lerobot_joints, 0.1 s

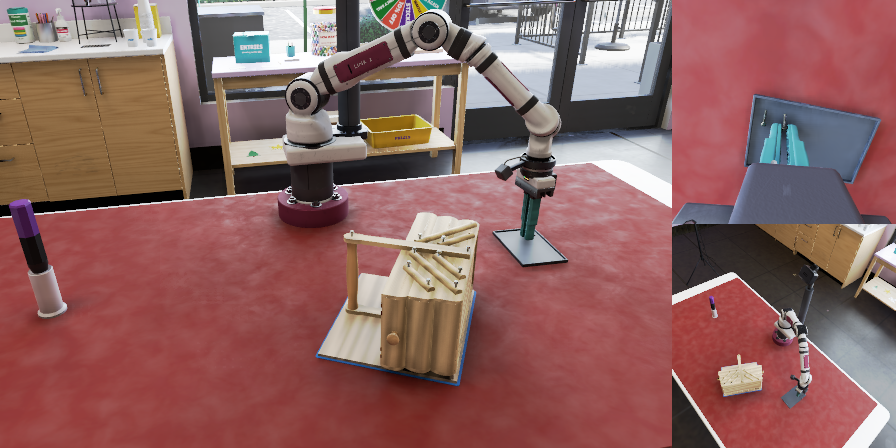R joints -60 57 76 -15 55 -49, 244 429 17, 0 0 -100, 100 8 0, 6. Camera 1202 -152 570, -88 15 -45, 18 98 -2
{"j1.pos": -60.4, "j2.pos": 56.9, "j3.pos": 75.9, "j4.pos": -14.9, "j5.pos": 55.3, "j6.pos": -48.6, "grip.pos": 7}

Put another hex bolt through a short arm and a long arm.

{"j1.pos": -61.5, "j2.pos": 53.8, "j3.pos": 76.6, "j4.pos": -19.9, "j5.pos": 58.4, "j6.pos": -49.8, "grip.pos": 0}
